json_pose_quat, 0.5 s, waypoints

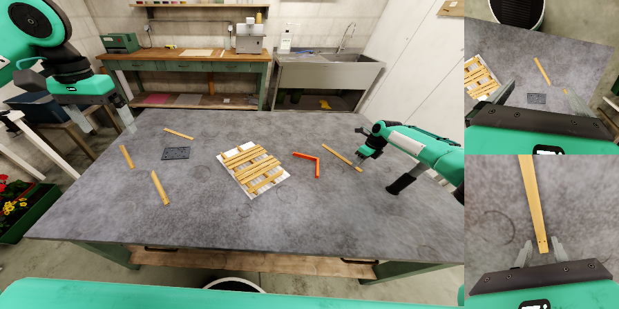R 701 -598 28, 1 1 -100, 50 -87 -1, 40. L 454 335 376, 0 0 -100, 0 100 0, 110. Base. Camera 138 4 600, 72 4 -69, 5 -100 0
{"right": {"position": [0.701, -0.598, 0.028], "rotation": [0.005, -0.966, -0.259, -0.008], "gripper": 0.040}, "left": {"position": [0.454, 0.335, 0.376], "rotation": [0.001, -0.001, -1.000, 0.000], "gripper": 0.110}, "base": [0.000, 0.000, 0.000]}

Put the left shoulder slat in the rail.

{"right": {"position": [0.700, -0.598, 0.013], "rotation": [0.001, -0.966, -0.259, 0.001]}, "left": {"position": [0.454, 0.335, 0.377]}}
